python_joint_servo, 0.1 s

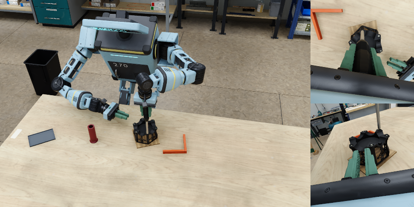R joints 72 33 -74 109 -75 11 -56, 441 74 865, 18 98 -10, 98 -19 0, 12. L joints 125 42 -83 94 -84 101 -127, 539 228 997, -1 0 -100, 0 -100 0, 28. Torso joints 381. Base. Camera 1744 590 2098, -75 -19 -64, -23 97 -3
right.servo_j([1.255, 0.578, -1.294, 1.901, -1.303, 0.200, -0.975])
right.gripper.move(0.012)
left.servo_j([2.188, 0.729, -1.452, 1.641, -1.471, 1.759, -2.212])
left.gripper.move(0.028)
torso.move(0.381)
base.move(0.000, 0.000, 0.000)

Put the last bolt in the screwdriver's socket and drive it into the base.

right.servo_j([1.254, 0.578, -1.293, 1.901, -1.303, 0.200, -0.976])
left.servo_j([2.189, 0.725, -1.453, 1.643, -1.471, 1.762, -2.207])
left.gripper.move(0.000)
